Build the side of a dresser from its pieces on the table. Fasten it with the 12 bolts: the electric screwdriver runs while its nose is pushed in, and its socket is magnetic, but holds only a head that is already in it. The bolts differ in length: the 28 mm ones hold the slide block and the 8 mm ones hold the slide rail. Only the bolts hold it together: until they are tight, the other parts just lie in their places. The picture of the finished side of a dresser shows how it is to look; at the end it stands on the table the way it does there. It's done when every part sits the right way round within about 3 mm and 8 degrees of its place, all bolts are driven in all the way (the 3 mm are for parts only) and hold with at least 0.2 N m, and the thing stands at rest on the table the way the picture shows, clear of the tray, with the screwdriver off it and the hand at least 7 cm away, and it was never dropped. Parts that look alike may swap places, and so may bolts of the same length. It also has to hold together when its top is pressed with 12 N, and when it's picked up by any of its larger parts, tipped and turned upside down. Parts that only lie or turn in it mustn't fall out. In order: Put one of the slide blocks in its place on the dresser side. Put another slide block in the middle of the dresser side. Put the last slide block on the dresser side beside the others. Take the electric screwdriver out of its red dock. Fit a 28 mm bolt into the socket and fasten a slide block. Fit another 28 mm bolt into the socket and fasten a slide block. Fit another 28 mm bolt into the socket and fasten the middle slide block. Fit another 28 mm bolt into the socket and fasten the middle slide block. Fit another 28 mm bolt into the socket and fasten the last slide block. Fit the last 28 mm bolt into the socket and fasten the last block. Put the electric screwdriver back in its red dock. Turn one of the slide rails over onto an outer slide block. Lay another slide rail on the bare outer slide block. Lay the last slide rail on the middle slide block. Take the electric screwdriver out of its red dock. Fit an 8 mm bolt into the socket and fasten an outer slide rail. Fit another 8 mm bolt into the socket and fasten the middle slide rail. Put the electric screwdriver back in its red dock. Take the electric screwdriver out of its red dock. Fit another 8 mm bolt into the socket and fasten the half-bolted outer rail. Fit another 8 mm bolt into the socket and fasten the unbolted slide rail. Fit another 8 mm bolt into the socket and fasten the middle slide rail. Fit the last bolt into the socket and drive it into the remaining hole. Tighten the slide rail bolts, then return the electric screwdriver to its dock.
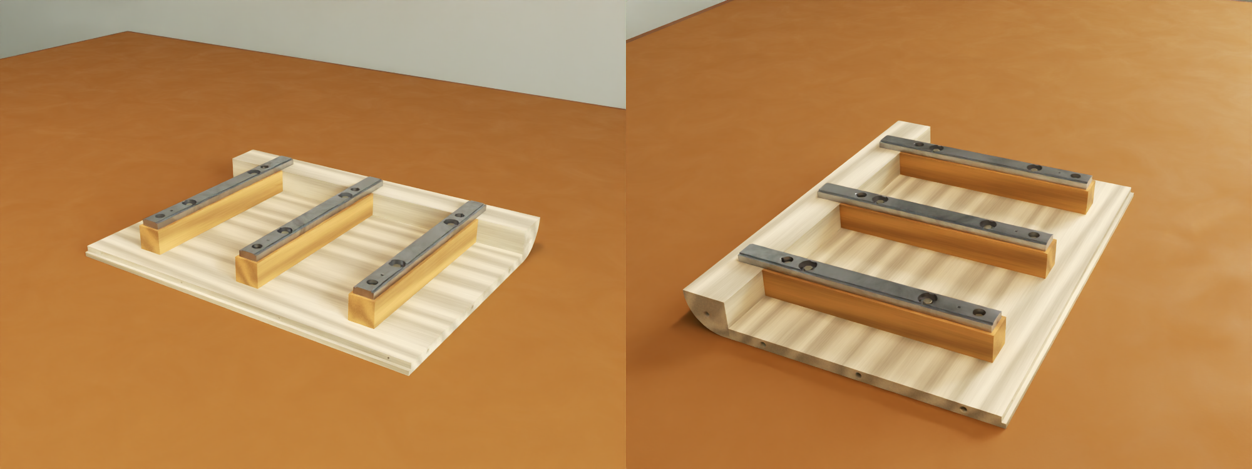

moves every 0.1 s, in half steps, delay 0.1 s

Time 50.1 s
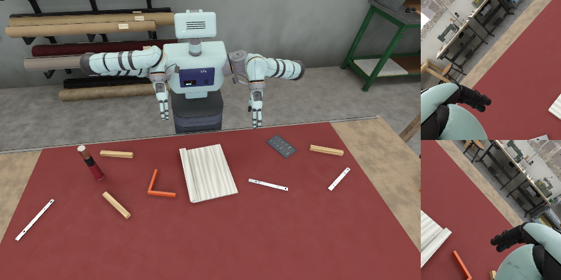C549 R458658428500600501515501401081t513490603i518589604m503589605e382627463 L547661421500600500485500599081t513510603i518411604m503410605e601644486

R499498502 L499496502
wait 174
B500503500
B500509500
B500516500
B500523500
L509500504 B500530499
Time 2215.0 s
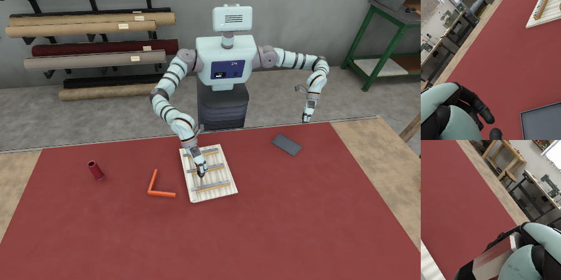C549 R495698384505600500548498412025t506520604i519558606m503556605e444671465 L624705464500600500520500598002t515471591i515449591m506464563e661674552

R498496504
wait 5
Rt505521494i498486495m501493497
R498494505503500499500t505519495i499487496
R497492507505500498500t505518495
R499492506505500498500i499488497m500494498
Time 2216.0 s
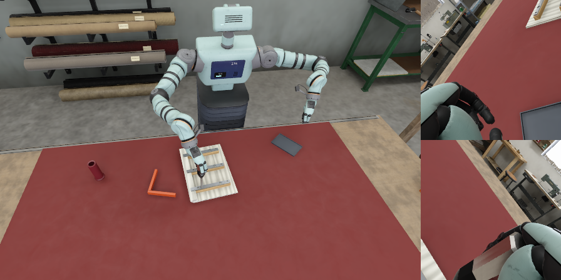C549 R495699384505600501548499412025t506520604i519558606m503557605e444671465 L624705464500600500520500598002t515471591i515449591m506464563e661674552

Rt505517496
R499494506t505516496
Ri498488497
hold
hold
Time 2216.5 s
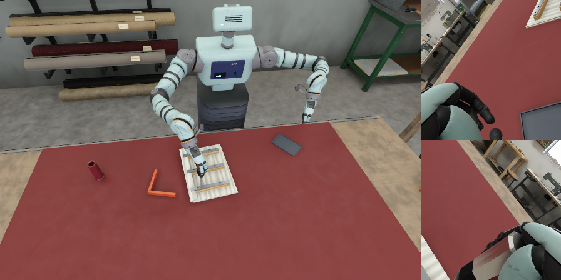C549 R495699384506600503548500412025t506520604i520559606m503557605e444671465 L624705464500600500520500598002t515471591i515449591m506464563e661674552

Rt505515497
hold
hold
R498502504
R498520504
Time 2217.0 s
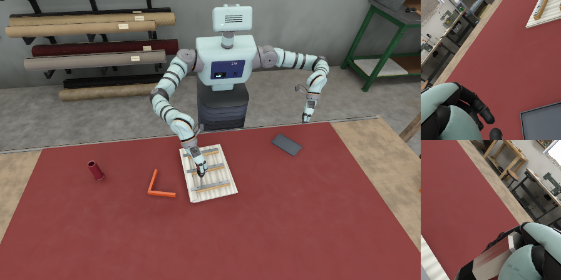C549 R495699384506600503548500412025t506520604i519559606m503557605e444671465 L624705464500600500520500598002t515471591i515449591m506464563e661674552

R498530505
R498524504
Rt508516496i498488496m501494498
hold
hold
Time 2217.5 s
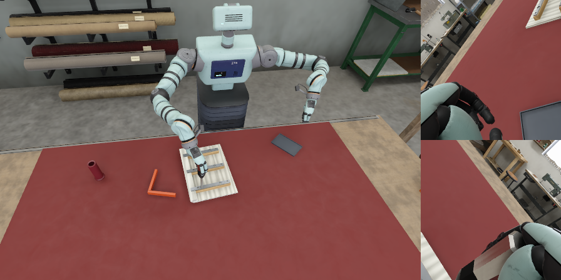C549 R496701385506600502548499412025t505521603i519558606m503558605e444673466 L624704464500600500520500598002t515471591i515449591m506464563e661675552

Ri498489497
Rm500494499
hold
hold
hold
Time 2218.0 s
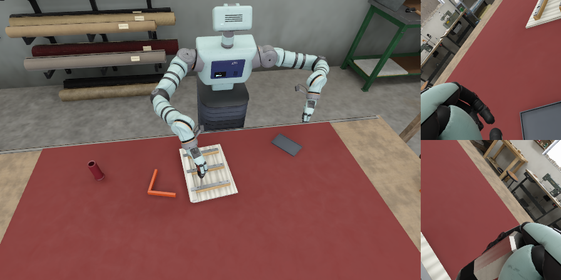C549 R496701385506600502548499412025t505520603i519558605m503558605e444673466 L624705464500600500520500598002t515471591i515449591m506464563e661675552

hold
hold
hold
hold
hold
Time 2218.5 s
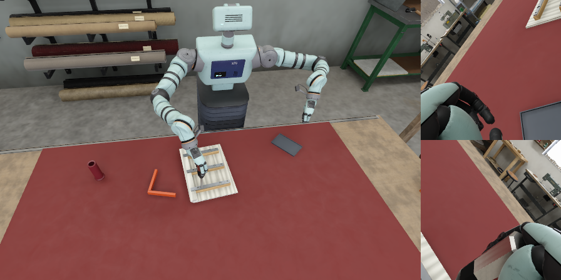C549 R496701385506600502548499412025t505520603i519558605m503558605e444672465 L624705464500600500520500598002t515471591i515449591m506464563e661675552

hold
hold
hold
R497514503t509521494i498484495m501492497
R497508503t509523493
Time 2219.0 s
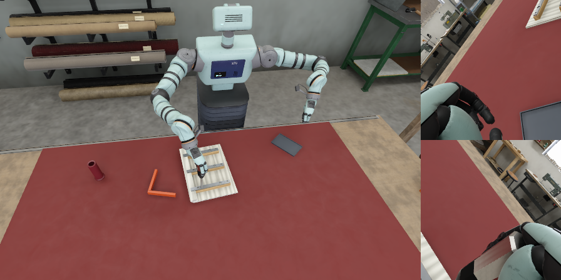C549 R496701385506600502548499412025t505520603i519558605m503558605e444672465 L624704464500600500520500598002t515471591i515449591m506464563e661674552

R496502505503500499500i498483495m501491497
R493496510497500497500
R488496521490500493500
R482500531483500488500
R477506540478500486500
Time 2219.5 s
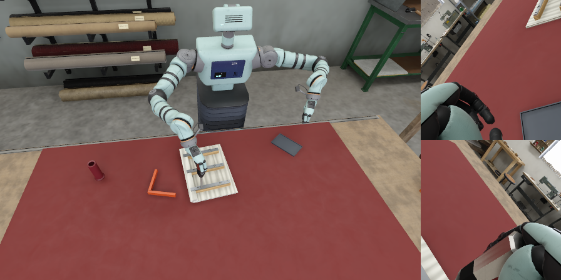C549 R495700386508600498548494412025t505521603i519558605m503557605e439674467 L624705464500600500521500598002t515471591i515449591m506464563e661674552

R476512544476500485500
R475514546475500482500e430532554
R475516546475500482500
R476510539478500486500
R479502532482498487500
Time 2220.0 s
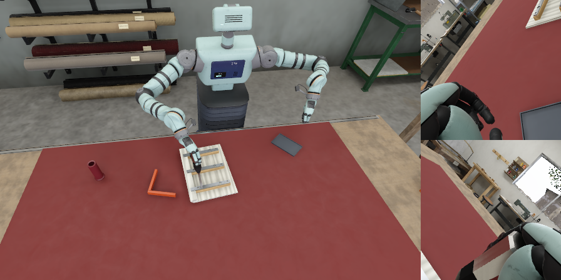C549 R489701396522594473545466417025t506521603i518559606m503558605e420682481 L624704464500600500521500598002t515471591i515449591m506464563e661674552

R491484520490498493500
R503466508
R525458494509500504500t505523493m500493498
R550460481519502511500
R571470469523502517500t503523493
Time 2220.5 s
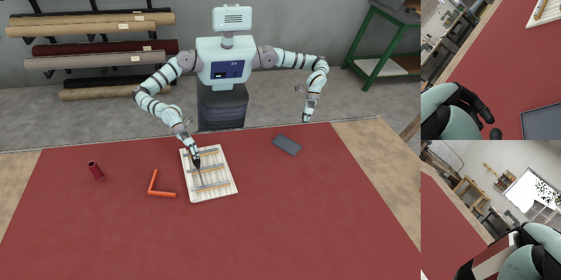C549 R489697399526591467544459420025t509520604i518559606m503556605e417682484 L624704464500600500520500598002t515471591i515449591m506464563e661674552

R585482462527500519500
R590488462529500519500
R589492463529502518500
R571492473522502514500t503523493
R549490483515500511500
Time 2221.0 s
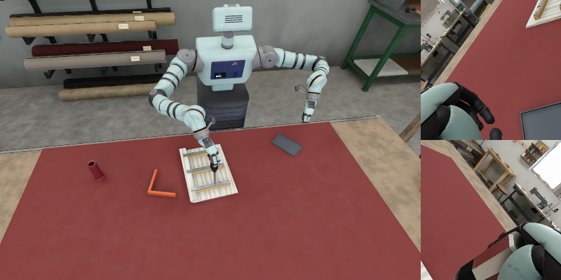C549 R511694389510599493547489413025t507520604i518559606m503557605e446672465 L624705463500600500520500598002t515471591i515449591m506464563e661674552

R526492492508500506500
hold
hold
Rt503523493
hold
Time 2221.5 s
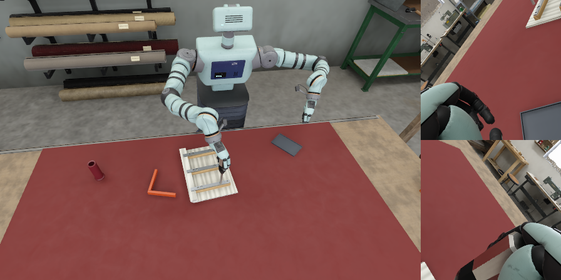C549 R518694386505600501548499412025t506520604i518559606m503557605e458667462 L624705464500600500520500598002t515471591i515449591m506464563e661674552

Rm501493497
hold
hold
hold
hold
